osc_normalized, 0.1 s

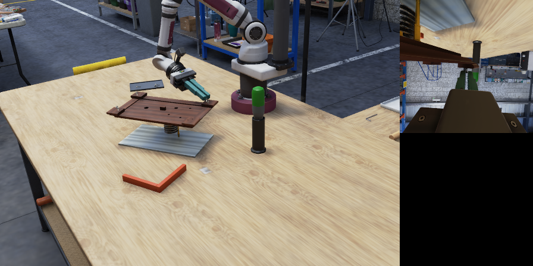R 275 94 143, -10 95 -29, -99 -10 3, 6. Camera 957 1205 667, -45 -77 -45, -84 53 -6

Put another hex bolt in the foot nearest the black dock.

[-0.002, -0.002, -0.002, 0.000, 0.000, 0.000, 1.00]
